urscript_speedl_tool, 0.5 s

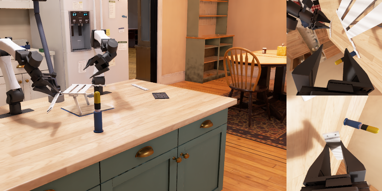R -450 393 1558, 63 70 -33, 73 -68 -6, 30. L -309 317 1724, -54 44 -72, 58 81 7, 55. Camera 548, 0 25 97, 100 0 0

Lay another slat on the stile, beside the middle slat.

speedl(in_tool([0.045, 0.182, -0.022, -0.73, 0.24, 0.15]), a=5) # right
rq_move(187) # right
speedl(in_tool([-0.146, -0.008, 0.023, 0.53, -0.10, -0.57]), a=5) # left
rq_move(69) # left
